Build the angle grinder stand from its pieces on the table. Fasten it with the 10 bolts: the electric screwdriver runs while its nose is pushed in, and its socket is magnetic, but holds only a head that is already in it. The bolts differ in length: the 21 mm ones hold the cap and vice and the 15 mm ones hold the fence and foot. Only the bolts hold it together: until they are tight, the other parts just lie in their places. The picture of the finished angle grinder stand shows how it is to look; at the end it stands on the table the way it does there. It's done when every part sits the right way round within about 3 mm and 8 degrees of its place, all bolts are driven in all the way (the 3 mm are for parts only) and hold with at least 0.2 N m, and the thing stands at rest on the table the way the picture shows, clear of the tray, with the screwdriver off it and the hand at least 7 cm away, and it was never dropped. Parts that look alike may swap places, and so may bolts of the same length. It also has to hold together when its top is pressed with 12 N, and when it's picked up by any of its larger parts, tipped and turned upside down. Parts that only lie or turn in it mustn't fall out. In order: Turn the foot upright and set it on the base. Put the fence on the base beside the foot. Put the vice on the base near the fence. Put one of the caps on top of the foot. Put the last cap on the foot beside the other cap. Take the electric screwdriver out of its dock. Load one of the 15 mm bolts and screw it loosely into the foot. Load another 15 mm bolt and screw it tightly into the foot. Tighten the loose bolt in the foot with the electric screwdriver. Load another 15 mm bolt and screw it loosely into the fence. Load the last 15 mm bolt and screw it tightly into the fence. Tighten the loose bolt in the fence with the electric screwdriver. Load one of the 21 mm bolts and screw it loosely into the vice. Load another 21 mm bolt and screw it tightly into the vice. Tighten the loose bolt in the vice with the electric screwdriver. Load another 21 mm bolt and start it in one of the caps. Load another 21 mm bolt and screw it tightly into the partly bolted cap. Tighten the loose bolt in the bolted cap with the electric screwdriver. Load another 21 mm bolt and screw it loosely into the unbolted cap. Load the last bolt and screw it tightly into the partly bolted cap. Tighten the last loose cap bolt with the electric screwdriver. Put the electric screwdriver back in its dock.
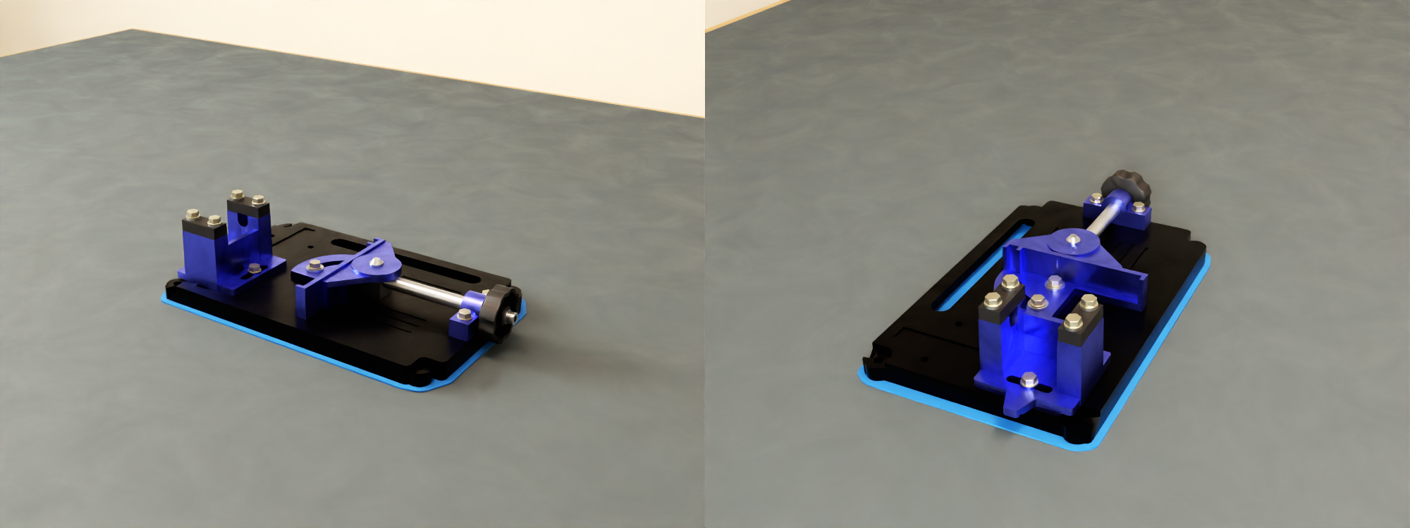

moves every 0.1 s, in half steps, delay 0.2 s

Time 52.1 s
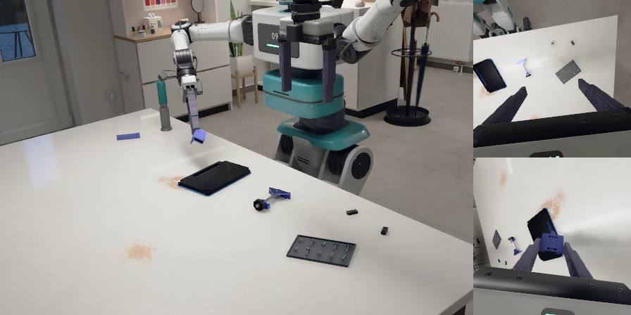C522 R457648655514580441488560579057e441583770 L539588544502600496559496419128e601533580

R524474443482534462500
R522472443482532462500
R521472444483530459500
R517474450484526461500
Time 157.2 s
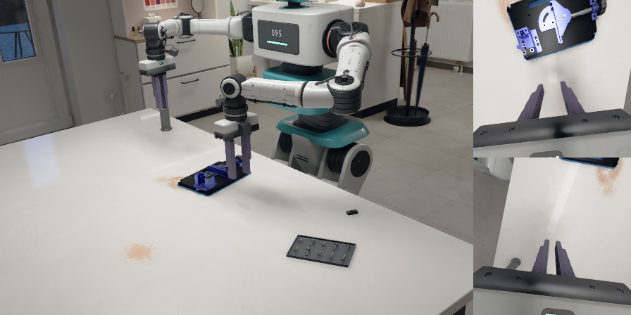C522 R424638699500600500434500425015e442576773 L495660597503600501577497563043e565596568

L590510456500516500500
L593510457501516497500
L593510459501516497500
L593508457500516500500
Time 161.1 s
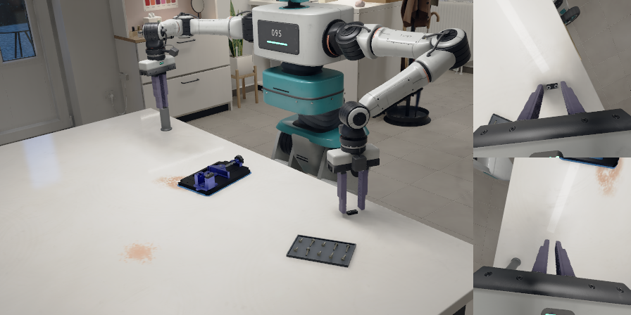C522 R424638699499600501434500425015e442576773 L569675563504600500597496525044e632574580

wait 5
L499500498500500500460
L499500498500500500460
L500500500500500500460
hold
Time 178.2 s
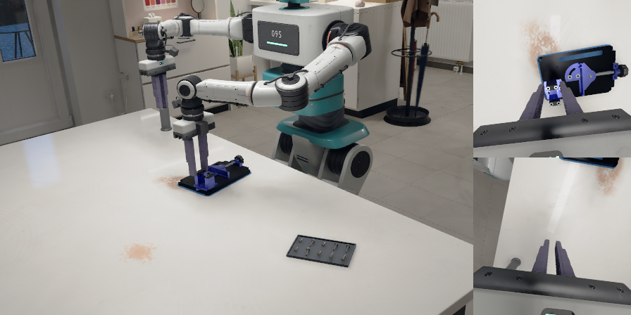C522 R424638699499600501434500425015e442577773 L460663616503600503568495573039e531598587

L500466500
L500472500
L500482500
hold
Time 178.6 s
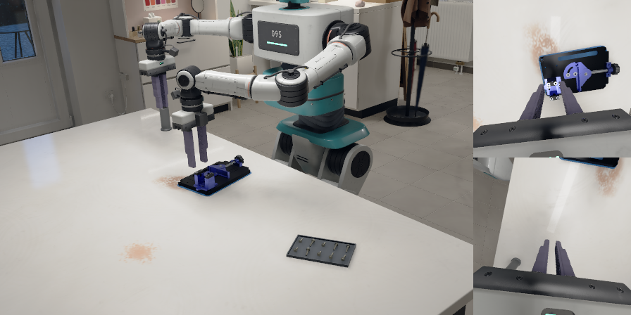C522 R424638699499600501434500425015e442577773 L460656616503600503568496573039e531595586

hold
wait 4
R501500502 L498500501 B499500497
R501500506500502500500 L495500504500502500500 B498500492
R501500517500504500500 L490500511500504500500 B497500484
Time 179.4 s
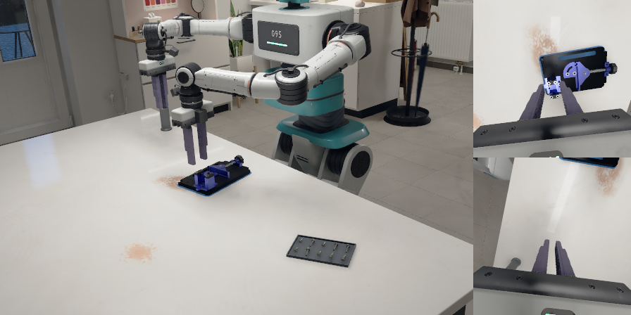C522 R424638699499600501434500425015e442577773 L460654616503600503568495573039e531594586

R500500524500504500500 L486500517500504500500 B495500477
R500500529500506500500 L484500523500506500500 B493500470
R503500530500506500500 L484498523498506501500 B492500463
R506500528500506500500 L484498523498506501500 B491501457
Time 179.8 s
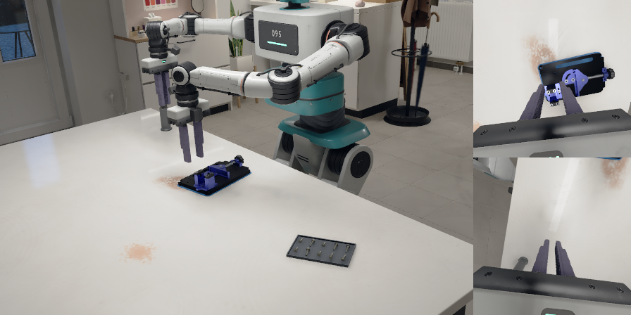C522 R426638709499600501429500429015e449577781 L456655623504600503573495569039e525593590

R506500528500506500500 L484500523500506500500 B490501451
R505500526500506500500 L489500523500506500500 B488501445
R507500525500506500500 L490500522500506500500 B487500440
R508500523500506500500 L491500524 B486500436
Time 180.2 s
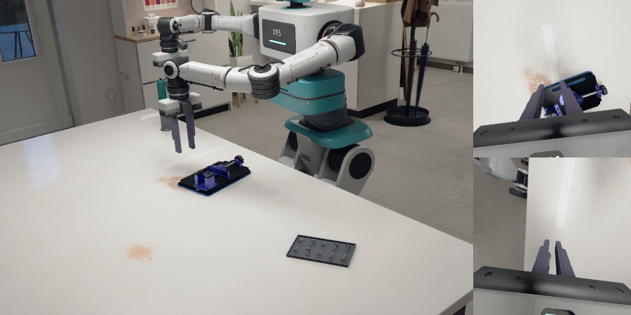C522 R433638734499600501418500443015e468577801 L448655644504600502584495555039e512593603

R507500521 L494500520500504500500 B485501431
R508500518500504500500 L495500518 B484502427
R509498516 L496498515501504502500 B484501424
R508498512500504500500 L498500514501504502500 B484501422
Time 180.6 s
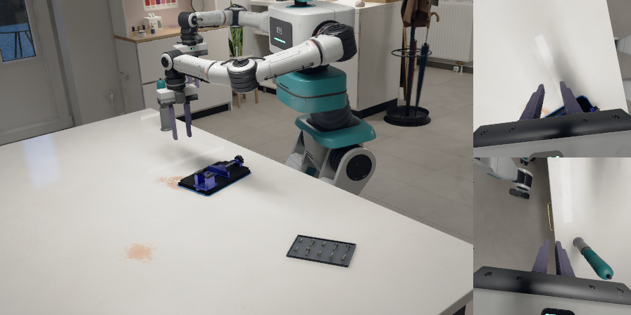C522 R451639766499600501407500463015e500577823 L444655675505600501594495534039e498592622

R508500512 L499500512 B483501419
R508500507 L501500511500502500500 B482502418
R507500506500502500500 L502498508 B482501417
L500500504501502502500 B482501417
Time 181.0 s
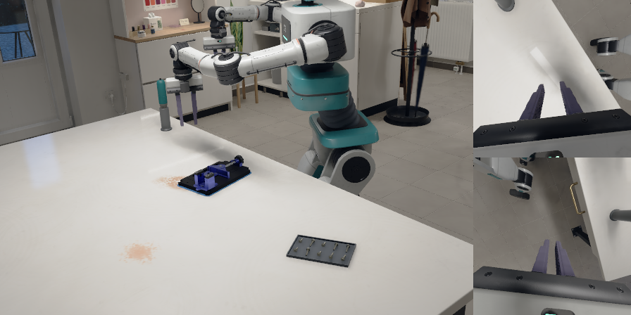C522 R479638795500600501401500489015e542577838 L449655709505600500600495508039e488592644

R503500501 L499500503 B482501418
R502500499 L500500500 B483502419
R499498498 L498500496 B483502420
R495500498501498497500 L497500495 B484501422
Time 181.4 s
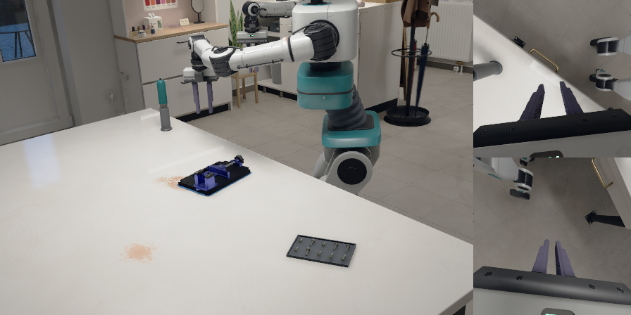C522 R514638816500600500401499516015e586577841 L463655742505600498598495482039e485592669

R492500497 L497500493500498500500 B484501426
R489500496500498500500 L496500491 B485501429
R487500495500498500500 L492500488500496500500 B486501433
R485500496500496500500 L492500488 B487501438
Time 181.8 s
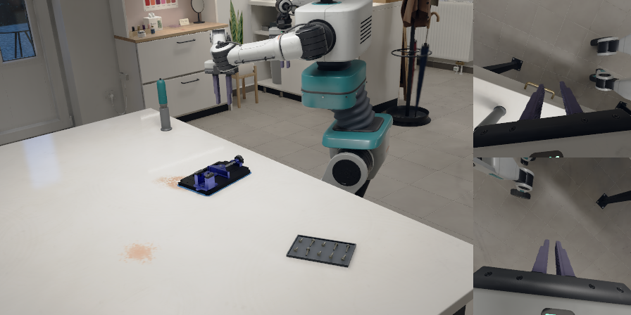C522 R550638827501600501407500538015e624577834 L482654765504600497591495459039e486592690

R481500498500496500500 L489500485500496500500 B487500443
R479500497500496500500 L488500484500496500500 B489500448
R478500495500496500500 L488500484500496500500 B490500454
R476500496500494500500 L484502483500494500500 B492501461
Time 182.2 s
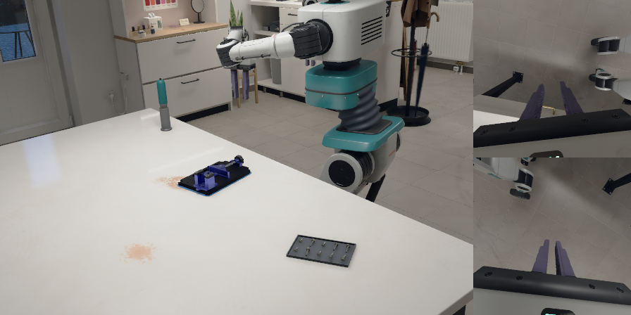C522 R577638828500600501415500553015e652577823 L500654779503600496583495445039e489592704

R474500497500494500500 L483500482502494499500 B493501467
R472500497500494500500 L482500480502494499500 B494500474
R472500497500494500500 L483500482499494498500 B496500481
R473500499500494500500 L481500482499494498500 B497500488
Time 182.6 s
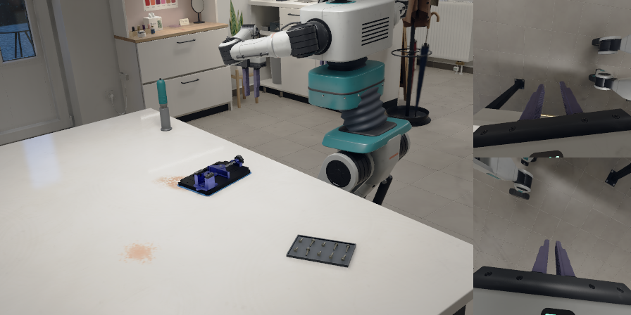C522 R591638827500600500420500560015e665577815 L510654785503600497578496438039e490592711

R471500500500494500500 L478502481500494500500 B498500494
R471500498500494500500 L480500481500494500500 B493500499
R477500497500496500500 L486500484500496500500 B480500500
R488498497 L492498488500498500500 B464500500
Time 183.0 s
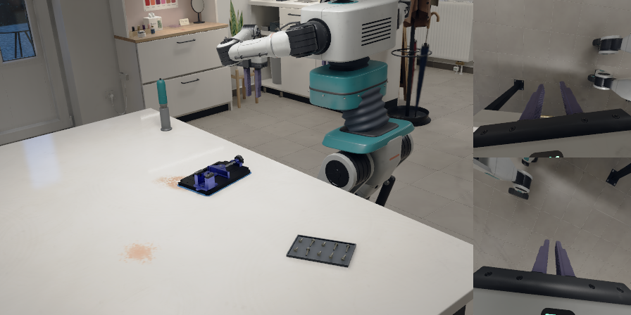C522 R591638826500600500420500560015e666577813 L511655783503600497578496438039e488593710

R496496495503498501500 L498496490 B452500500
L500496496 B445500500
B443500500
B446500500
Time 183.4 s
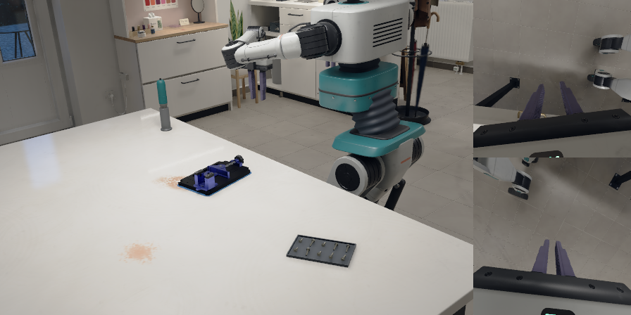C522 R597638815501600501418500558015e671577805 L518654771504600497580495440039e495593697

B454500500
B465500500
B480500500
R499502503 B494500501
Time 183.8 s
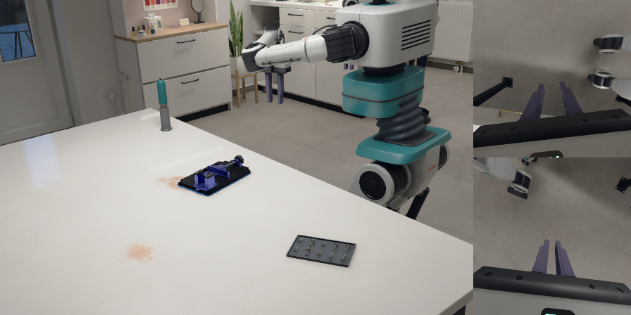C522 R613638798500600501418499557015e687577788 L534654753503600497580496440039e511593680

R495502503 L496502500497498499500 B502500506
R487502501497498499500 L490502493498496501500 B504500513
R479500497499494498500 L486500484500494500500 B505500520
R473500495500494500500 L484500479502494499500 B506500528
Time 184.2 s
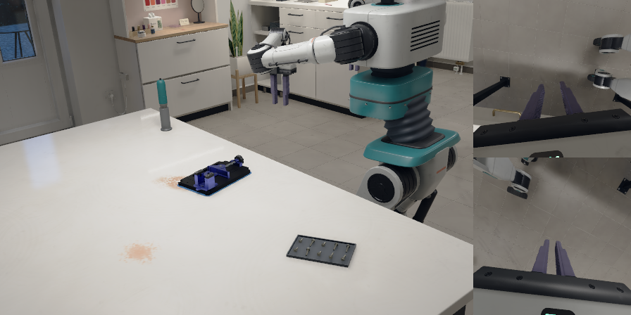C522 R615638794500600501418499557015e690577784 L536654749503600496580495441039e515593676

R470500496500494500500e473492508 L481502478500494500500 B508500535
R469500495500494500500 L483502477500494500500e489508476 B509500542
R471500494500494500500 L483500477499494498500 B510501548
R472500493500494500500 L485502476499494498500 B512501554
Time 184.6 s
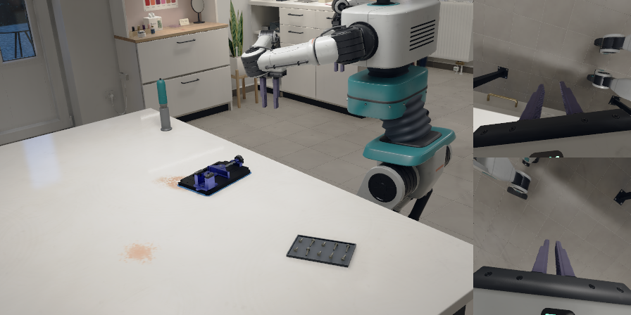C522 R597638794501600500411500546015e672577793 L524654739503600497587496451039e509593664

R473498490501494502500 L487498477500494500500 B513501560
R476500491501494502500 L490500478500494500500 B514501565
R480500490500494500500 L493500481500496500500 B515501569
R482500491 L494500483500496500500 B517501573
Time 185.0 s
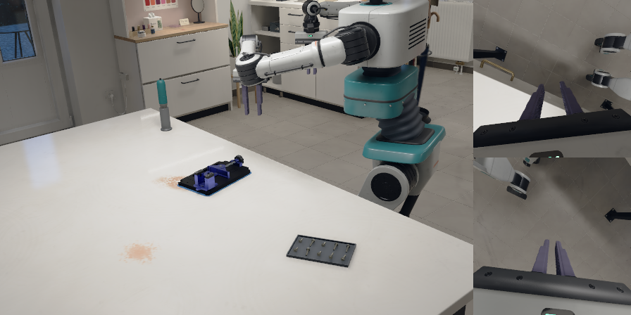C522 R566638788500600500404500527015e640577802 L507654719504600498595495471039e505594643

R485500491500496500500 L495500485500496500500 B518501577
R488500492 L495500485499496498500 B518501579
R490500492501496502500 L499502487 B518501581
R492500493 L500500491498498501500 B518501582
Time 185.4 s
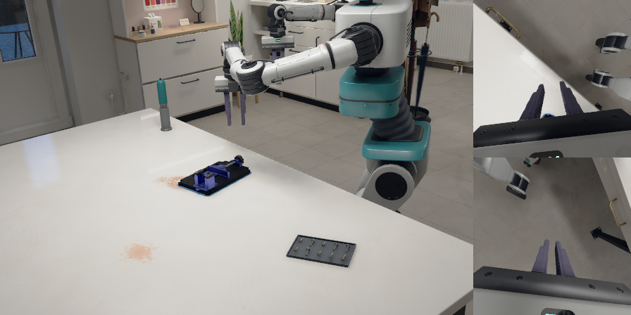C522 R531638773501600500400501501015e599577804 L490654692504600500600496496039e507595617

R495500494 L501500493 B518502583
L501500493 B518502583
B518501582
L499500503 B518501580
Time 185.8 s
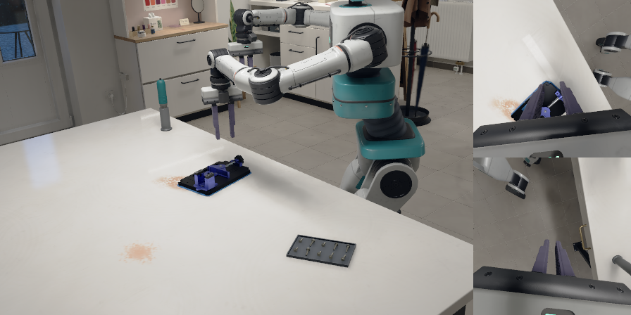C522 R498638749500600500403500475015e557577797 L481654660504600500597496522039e516595592

R503500505 L499500507 B518501578
R503500507500502500500 L497500508500502500500 B517501575
R504500509 L497500508 B516501571
R506500513500502500500 L496498511500502500500 B515501567
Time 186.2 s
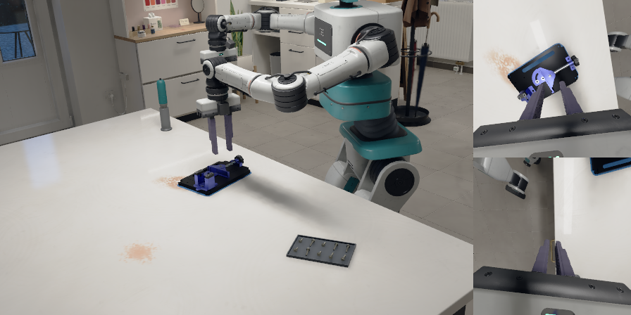C522 R475638720500600500412500452015e520577781 L480654629504600501589496546039e530595572

R505500515501504502500 L493500514500504500500 B514501562
R504500518501504502500 L491500515500504500500 B513501557
R505498520500504500500 L490500516500504500500 B512501551
R504498522500506500500 L489500518500506500500 B510500545
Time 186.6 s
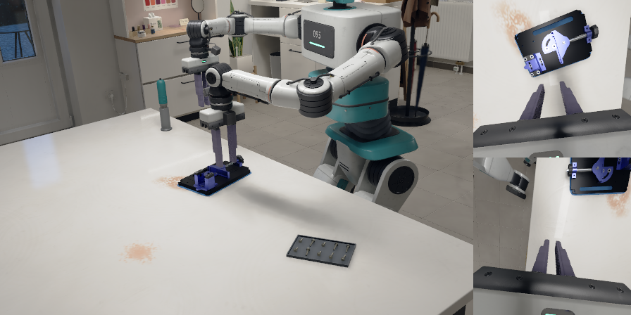C522 R461638694500600501423500436015e494577762 L483655606504600502579495561039e544595560

R505500524500506500500 L488498521500506500500 B508500538
R504500527500506500500 L485498520500506500500 B507500531
R502500528500506500500 L483500521500506500500 B505500524
R503500530500506500500 L483500521500506500500 B504500517
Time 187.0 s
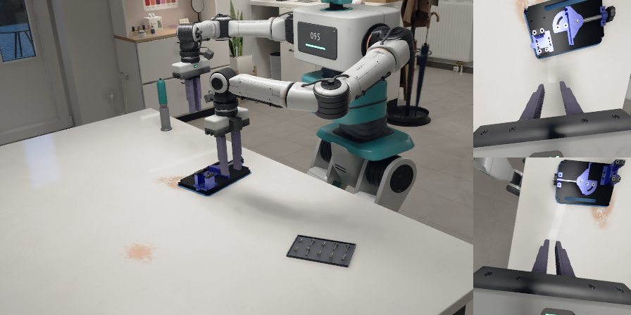C522 R455638678499600501430500429015e479577750 L487655593504600503572495569039e553594555

R503500531500506500500 L482498524498506501500 B502500509
R503500530500506500500 L482500524498506501500
R504500527500506500500 L486502522500506500500
R502500519 L490500516
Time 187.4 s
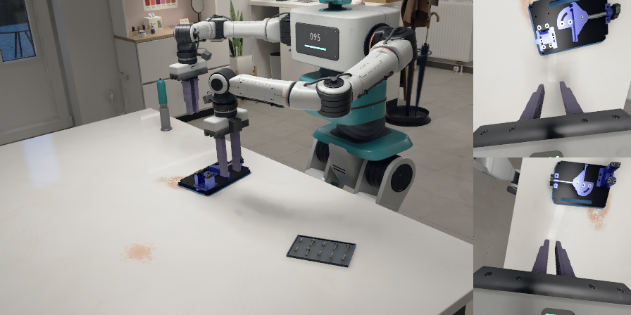C522 R454638676499600501430500428015e476577748 L485654591504600503572495570039e553594557

R500500509 L494500507500502500500
R501500502
R501500502500502500500 L498500501
hold
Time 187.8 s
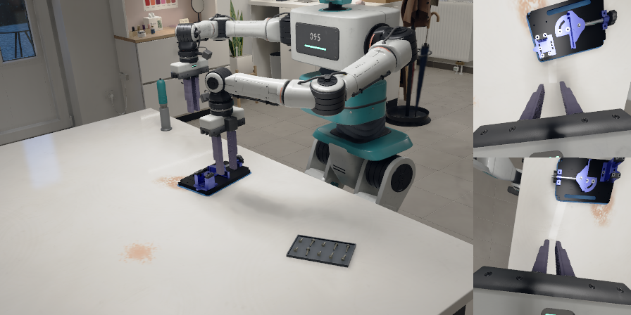C522 R454638681499600501428500430015e478577752 L483654595504600503574495567039e550593560

hold
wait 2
R500500500500500500503
R496496511500506500500 L507498492
R489492525500516500509 L520492482
